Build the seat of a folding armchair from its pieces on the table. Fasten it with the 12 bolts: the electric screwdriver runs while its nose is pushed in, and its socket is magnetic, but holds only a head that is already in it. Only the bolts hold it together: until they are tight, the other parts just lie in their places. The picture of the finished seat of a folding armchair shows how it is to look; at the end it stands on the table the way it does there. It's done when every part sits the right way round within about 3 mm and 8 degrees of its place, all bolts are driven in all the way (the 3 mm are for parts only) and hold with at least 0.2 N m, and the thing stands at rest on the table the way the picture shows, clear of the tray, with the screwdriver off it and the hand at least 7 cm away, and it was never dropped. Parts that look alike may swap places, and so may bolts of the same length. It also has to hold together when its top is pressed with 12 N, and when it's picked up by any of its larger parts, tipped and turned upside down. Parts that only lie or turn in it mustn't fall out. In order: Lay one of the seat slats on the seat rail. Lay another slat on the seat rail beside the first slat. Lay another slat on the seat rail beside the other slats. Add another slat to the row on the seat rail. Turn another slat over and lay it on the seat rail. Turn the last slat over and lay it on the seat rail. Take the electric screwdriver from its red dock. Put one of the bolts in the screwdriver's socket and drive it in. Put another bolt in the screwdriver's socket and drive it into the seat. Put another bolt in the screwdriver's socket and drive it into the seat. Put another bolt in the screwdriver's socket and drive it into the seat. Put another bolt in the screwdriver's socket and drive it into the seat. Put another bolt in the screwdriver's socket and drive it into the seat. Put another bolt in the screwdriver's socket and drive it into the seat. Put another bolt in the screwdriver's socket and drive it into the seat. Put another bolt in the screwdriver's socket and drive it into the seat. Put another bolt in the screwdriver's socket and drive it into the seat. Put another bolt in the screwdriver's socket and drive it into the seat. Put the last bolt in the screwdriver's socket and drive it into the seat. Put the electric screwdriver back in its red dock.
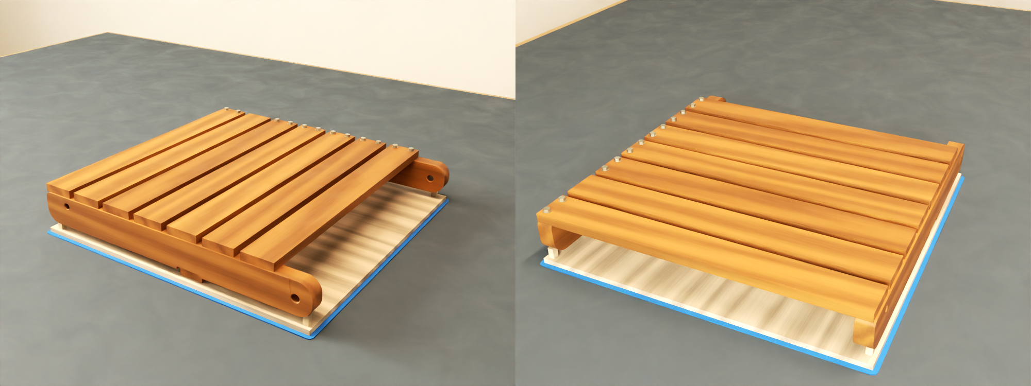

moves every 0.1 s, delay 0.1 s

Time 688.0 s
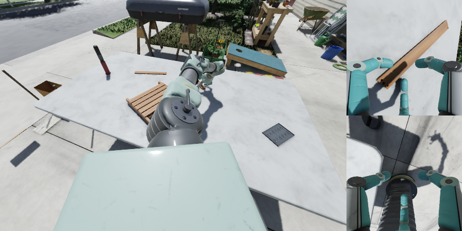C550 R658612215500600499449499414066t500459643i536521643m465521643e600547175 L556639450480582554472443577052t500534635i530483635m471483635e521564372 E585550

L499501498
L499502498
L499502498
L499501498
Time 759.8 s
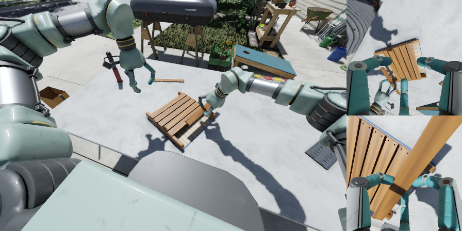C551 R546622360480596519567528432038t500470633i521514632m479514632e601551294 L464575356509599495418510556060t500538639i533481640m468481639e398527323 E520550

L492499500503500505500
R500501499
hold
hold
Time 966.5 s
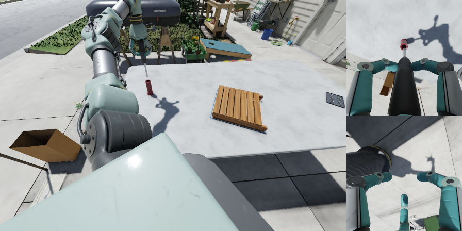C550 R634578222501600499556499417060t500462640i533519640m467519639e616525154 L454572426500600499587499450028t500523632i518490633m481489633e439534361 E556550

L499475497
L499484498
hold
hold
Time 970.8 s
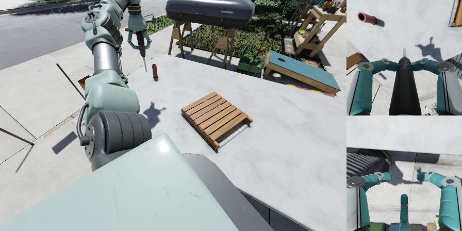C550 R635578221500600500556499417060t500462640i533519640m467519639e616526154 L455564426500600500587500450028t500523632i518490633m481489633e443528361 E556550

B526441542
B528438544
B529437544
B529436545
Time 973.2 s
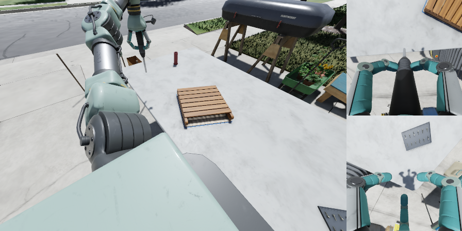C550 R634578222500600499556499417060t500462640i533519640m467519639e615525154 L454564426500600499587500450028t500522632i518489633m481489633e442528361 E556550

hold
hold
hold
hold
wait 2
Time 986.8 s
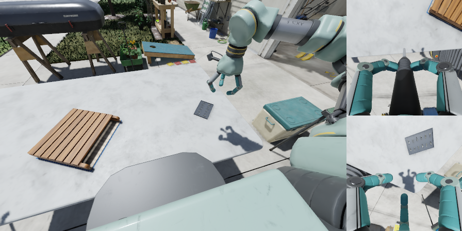C550 R554580355501600500596499526053t500466637i530517639m470517638e611526315 L300564252501600500576499565028t500522632i518489633m481488633e358528220 E485550

R503539523500493500500t500503499i496497499m504498499
R503543526500492500500t500502499i497498499m502499499
R504544527500492501500t500500499i500500499m500500499
R505544528501491501500t500502499i498499498m502499498
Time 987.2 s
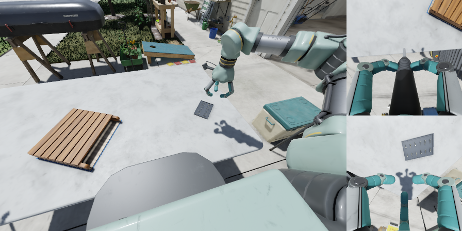C550 R554595364501600500594499535040t500471635i524514637m476514636e608532319 L300564252501600500576500565028t500522632i518489633m481488633e358528220 E485550

R506544528501492500500t500507495i494497493m506496493
R506544529501491500500t500511495i491495493m509494493
R507543528501492500500t500510496i492495494m509495494
R507543527501492501500i495497498m505497498
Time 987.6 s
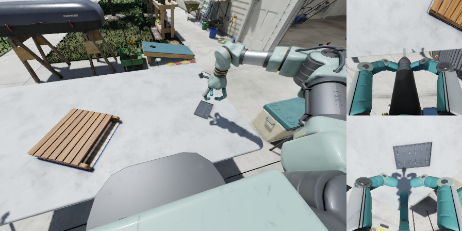C550 R556612376501600500589499546024t500479630i517510630m483510630e603540324 L300564252501600500576500565028t500522632i518489633m481488633e358528219 E485550

R506536522501494500500t500502500
R504526515501495500500t500502500i498499500m502499500
R502513508t500502500i498499500m502499500
Rt500503500i497498500m503499500
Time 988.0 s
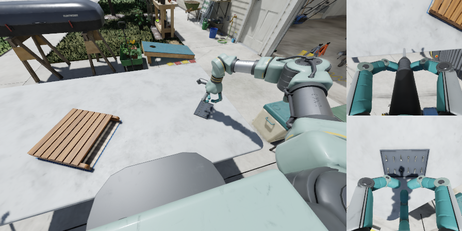C550 R557625383501600500585499553015t500484630i513508629m487507628e598547328 L300564252501600500576500565028t500522632i518489633m481488633e358528219 E485550

R502500500t500503500m503499500
Rt500503500i497498500m503498500
Rt500503500i497499500
R501499499t500503500i497499500m502498500 Lt500489494
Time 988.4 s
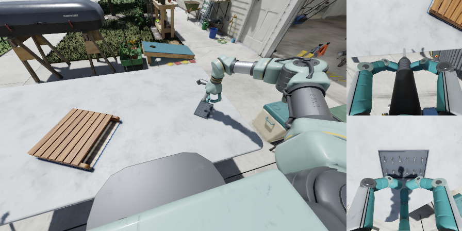C550 R557626384501600500585499553008t500487630i510506629m490506629e597548328 L300564252501600500576499565028t500522632i518489633m481488633e358528219 E485550

Rt500503500i497499500m503498500
Ri497498500
Rt500497503i504502504m497502504
hold
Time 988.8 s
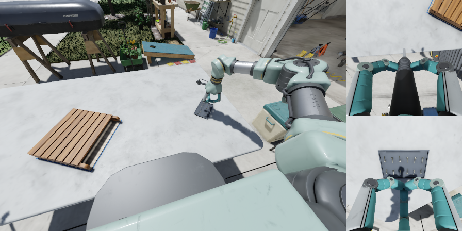C550 R557626384501600500585499553002t500490630i507504629m492504629e597548328 L300564252501600500576499565028t500523632i518489633m481488633e358528219 E485550

hold
Rm498501501
hold
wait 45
R499501502
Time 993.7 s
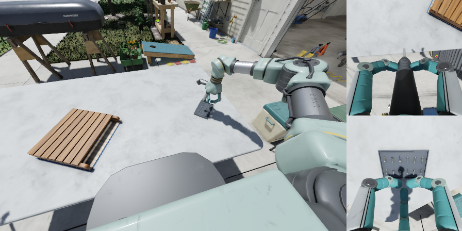C550 R557626384501600500585499553011t500487633i512507633m488507633e597548328 L300564252501600500576499565028t500523632i518489633m481488633e358528219 E485550

R495505506500502501500
R490512510500504501500
R487518512500505501500
R489522509500504500500
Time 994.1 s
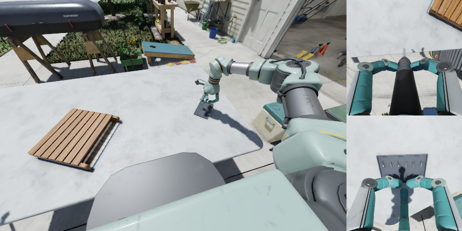C550 R554629387500600500587500550011t500487633i512507633m488507633e594550330 L300564252501600500576499565028t500523632i518489633m481488633e358528219 E485550

R495523504
R500520500
R502514499
R501507499
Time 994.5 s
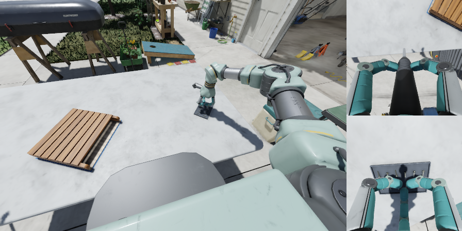C550 R552638389500600500588500548011t500487633i512507633m488507633e589555332 L300564252501600500576500565028t500523632i518489633m481488633e359528219 E485550

hold
hold
R501499499
hold
hold
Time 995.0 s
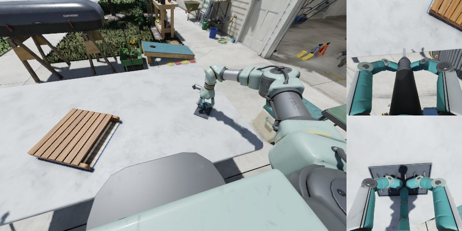C550 R552639389500600500588500548011t500487633i512507633m488507633e589557332 L300564252501600500576499565028t500523632i518489633m481488633e359528219 E485550

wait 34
Li477509482
hold
hold
hold
hold
hold
hold
hold
hold
hold
hold
hold
hold
R501500499
R501504500500498500500
R502508501500495500500
R502511502501494500500
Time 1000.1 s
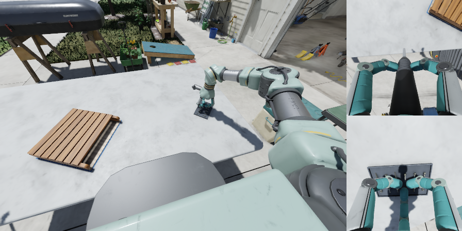C550 R552640389500600500587500549011t500487633i512507633m488507633e589557332 L300564252501600500576499565028t500523632i518489633m481488633e358528219 E485550

R501511502501494500500
R500508501500495500500
R501505500
R502503500
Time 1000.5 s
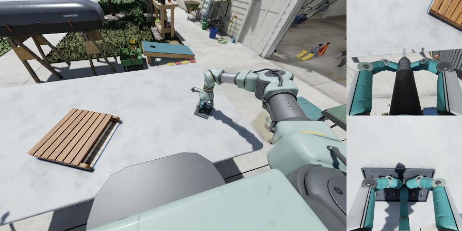C550 R552644390500600500583499556011t500487633i512507633m488507633e587560333 L300564252501600500576500565028t500523632i518489633m481488633e358528219 E485550

R502503499t500504500i497498500m503498500
R501502499t500505500i496497500m504498500
R501502499t500505500i496497500m504498500
Rt500505500i495497500m505498500
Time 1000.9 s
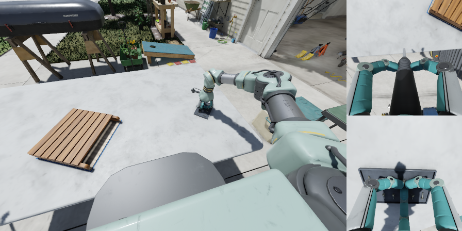C550 R552645390500600500583500556004t500491633i509505633m491505633e586561333 L300564252501600500576500565028t500523632i518489633m481488633e358528219 E485550

Rt500505500i495498500m504498500
Rt500501499i499499499m501499499
Rt500502497i496497496m504497496
R502499498i496497495
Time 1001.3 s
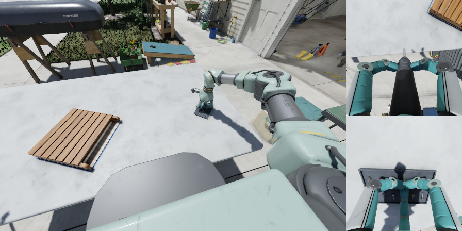C550 R552645390500600500583499556000t500493633i507504633m493505633e586561333 L300564252501600500576499565028t500523632i518489633m481488633e359528219 E485550

R501495498t500504497i495497496m505497496
R501492499t500504498
R501491499
R501489499
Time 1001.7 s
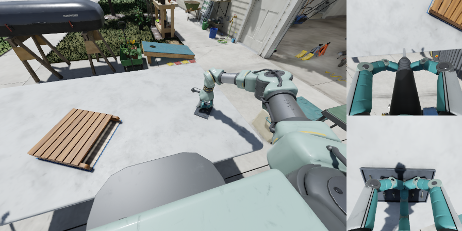C550 R552644390500600500583500556000t500493632i507504633m493504633e587560333 L300564252501600500576500565028t500523632i518489633m481488633e358528219 E485550

R501487499 Li476509482
R502486500
R502486499
R502489499 Li477509482
